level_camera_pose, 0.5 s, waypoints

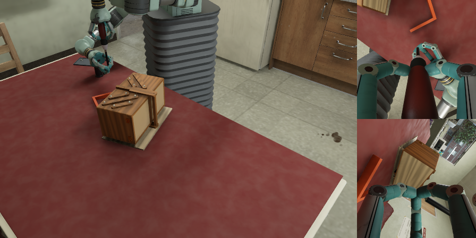R -363 708 1344, 70 20 -69, 14 -98 -14, 0, tips 0 -7 132, 7 4 132, -7 3 132. L -362 548 1347, 1 100 -1, -86 0 -51, 25, tips 0 22 132, 18 -9 131, -17 -8 131. Base. Camera 835, 0 61 79, 100 1 0
R409677586570520431514402486000t500500500i500500500m500500500 L410637587501600499414500449025t500500500i500500500m500500500 B500500500

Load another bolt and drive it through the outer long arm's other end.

R409677586570520431514402486007t500496501i503502501m498503501 L409637587501600498414500449010t500485489i481513483m515508489
